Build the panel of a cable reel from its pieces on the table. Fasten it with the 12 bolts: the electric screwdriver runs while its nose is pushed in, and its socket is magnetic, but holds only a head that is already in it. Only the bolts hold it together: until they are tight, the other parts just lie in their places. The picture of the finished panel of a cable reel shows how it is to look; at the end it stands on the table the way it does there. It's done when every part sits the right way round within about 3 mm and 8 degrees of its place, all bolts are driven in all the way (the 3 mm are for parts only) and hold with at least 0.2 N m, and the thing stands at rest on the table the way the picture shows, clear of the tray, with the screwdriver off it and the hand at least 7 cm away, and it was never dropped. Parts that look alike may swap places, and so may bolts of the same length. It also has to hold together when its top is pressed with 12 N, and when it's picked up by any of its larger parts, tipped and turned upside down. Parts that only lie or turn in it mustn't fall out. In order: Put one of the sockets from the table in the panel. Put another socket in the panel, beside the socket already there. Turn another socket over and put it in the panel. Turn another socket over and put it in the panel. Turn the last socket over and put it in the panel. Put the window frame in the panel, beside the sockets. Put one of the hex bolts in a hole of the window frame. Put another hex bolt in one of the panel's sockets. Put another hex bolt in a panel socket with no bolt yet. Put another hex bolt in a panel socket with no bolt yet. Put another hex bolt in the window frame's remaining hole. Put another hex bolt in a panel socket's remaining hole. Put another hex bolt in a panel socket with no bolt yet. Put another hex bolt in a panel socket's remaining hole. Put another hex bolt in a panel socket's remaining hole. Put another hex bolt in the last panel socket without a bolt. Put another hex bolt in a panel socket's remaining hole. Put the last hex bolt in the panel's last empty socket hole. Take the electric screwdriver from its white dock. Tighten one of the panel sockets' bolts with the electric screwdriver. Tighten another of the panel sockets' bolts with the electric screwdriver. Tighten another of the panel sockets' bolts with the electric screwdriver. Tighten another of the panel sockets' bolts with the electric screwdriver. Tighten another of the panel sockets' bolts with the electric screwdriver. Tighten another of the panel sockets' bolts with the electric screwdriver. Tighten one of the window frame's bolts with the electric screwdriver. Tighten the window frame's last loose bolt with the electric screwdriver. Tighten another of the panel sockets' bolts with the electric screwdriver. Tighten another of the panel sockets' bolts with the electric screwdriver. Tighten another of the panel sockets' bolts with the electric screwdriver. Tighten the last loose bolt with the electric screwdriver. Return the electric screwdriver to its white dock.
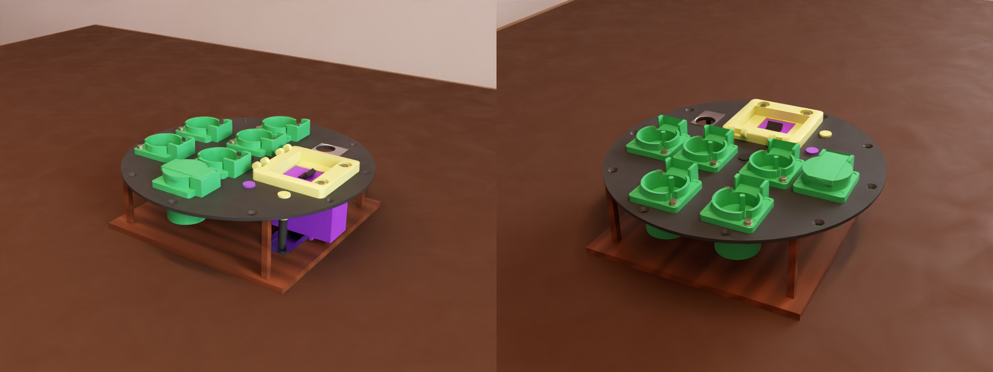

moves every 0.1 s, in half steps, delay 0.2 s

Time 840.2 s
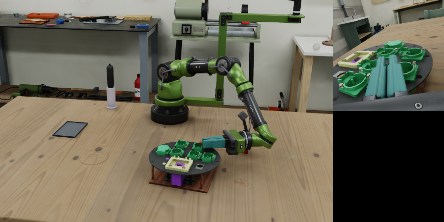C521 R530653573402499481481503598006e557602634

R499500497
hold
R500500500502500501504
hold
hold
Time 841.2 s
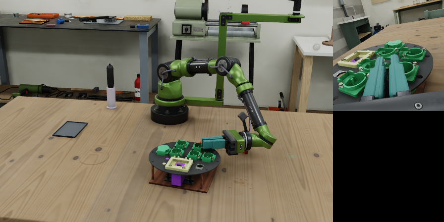C521 R530653573402499481481502598010e557602634

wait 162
R500498500
R497484503
R489468507e489466503
R470464522498502499500
R446468539497506497500
R427478557496510492500
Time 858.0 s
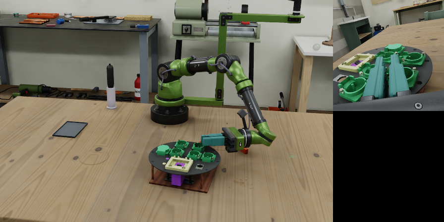C521 R529650573402499481481502598010e556599634

R418486566495516490540
R418490568494524486540
R418490566491530482540e434442496
R419492564489532482540
R417496564489534482540
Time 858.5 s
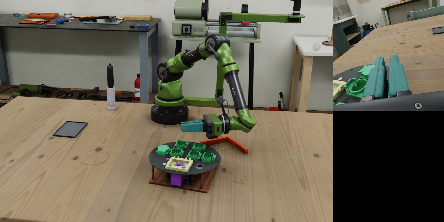C521 R510644588400506492493507599010e544580636

R417498564491536482536
R419498564491536482500
R420498567490536484500
R419500569490538484500
R419498569492538485500
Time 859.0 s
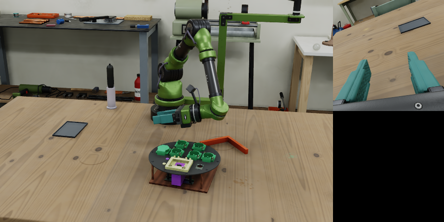C521 R487643606405523521525515596060e526567637

R421496570492536487500
R425496571492536487500
R425496573493538487500
R425494573493538489500
R426492573493538489500
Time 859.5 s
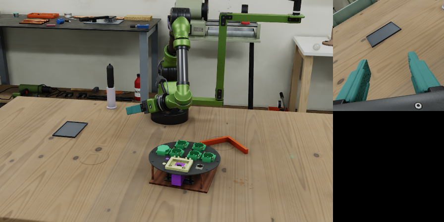C521 R465642625422538549558517580060e510558643

R430492576495538490500
R436492576497538491500
R442492578497536491500
R445490581496536492500
R451492589498538493500
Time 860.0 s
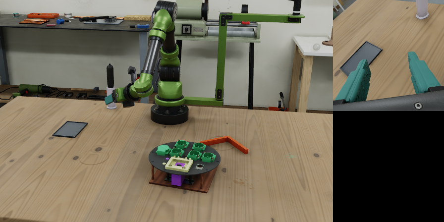C521 R446640645448548571584513553060e497554650

R457494596499538491500
R466494600501538492500
R478492602500538494500
R492494604502538494500
R502496606502534494500
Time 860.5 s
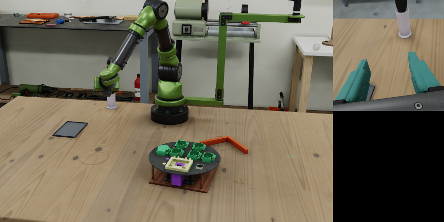C521 R433638671480552583598506519060e488553655

R505498602504528495500
R507500599504522495500e475498526
R505506590503516497500
R506512575501510498500
R505514556
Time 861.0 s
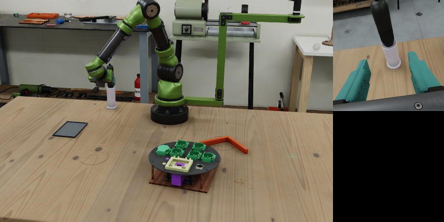C521 R433638699508551586599501490060e480552661

R504512539
R503508522
hold
hold
hold
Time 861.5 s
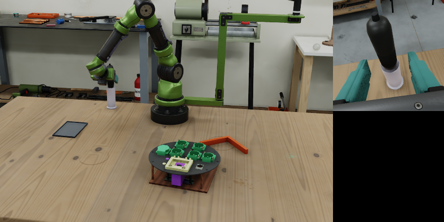C521 R434641713513550586599500485060e477552664

hold
hold
R500500500500502500500
hold
hold
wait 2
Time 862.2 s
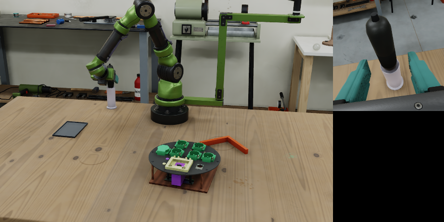C521 R435641713513550585599500485060e477553664

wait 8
R500504506
R500512519
R501518530
R502520532
R503518530
R504514527
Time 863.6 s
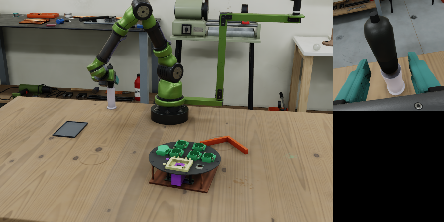C521 R435644718514550585599500485060e475553664

R504512520
R500508513
R499504508
hold
hold
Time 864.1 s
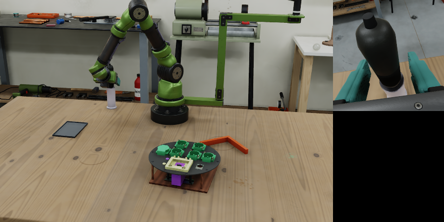C521 R435647723514550585599500485060e472555664

R500500500500500500460
R500500500500500500460
R500500500500500500460
hold
R500500500500500500460
R498500499500498500464
hold
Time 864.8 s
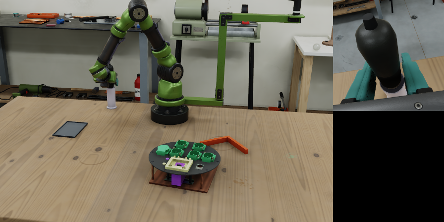C521 R436647724514550585599500484036e471555664

hold
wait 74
R500498500
R499482502
R499460502
R500438500
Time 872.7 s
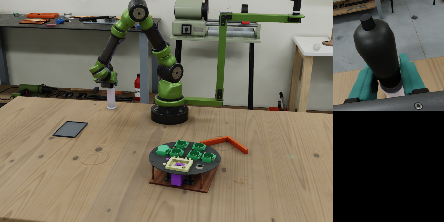C521 R435647724513550586599499485036e472555664

R498426499
R500424500
R501424498
R499424491
R494426479502500501500
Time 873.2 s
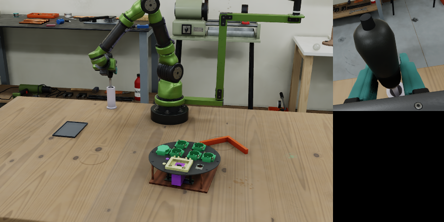C521 R435631724513551585599500485036e484548673

R487446448502494501500
R481470414502486501500
R478488399501478503500
R476498396499472504500
R481504400499464504500
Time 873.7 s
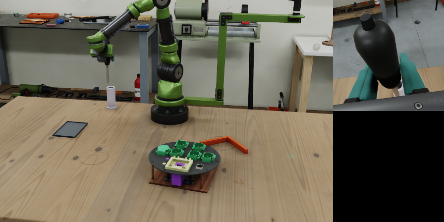C521 R433615713508550586600501490036e493545679

R490506400499458504500
R500504401498456506500
R508504402498458506500
R518504405496458505500
R525504407497456503500
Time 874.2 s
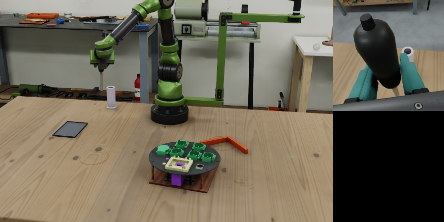C521 R429615685477550583597505524036e495545677

R532504412497456503500
R536504413497456503500
R542504415497458503500
R547504416495458503500
R551504420495456503500
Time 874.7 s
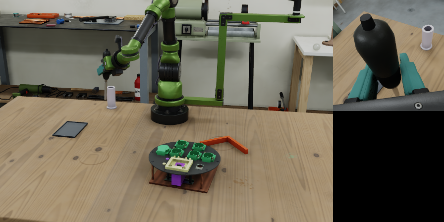C521 R437616660443551565579510561036e500545680

R553504420495456503500
R554504421495456503500
R556504423495456503500
R561504427496458501500
R565504428494458500500
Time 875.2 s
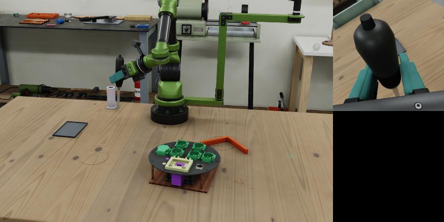C521 R451618637421550535547515587036e502545681

R566504431494456500500
R565504435496456501500
R567504435494456498500
R571506436494456498500
R576506438494458498500
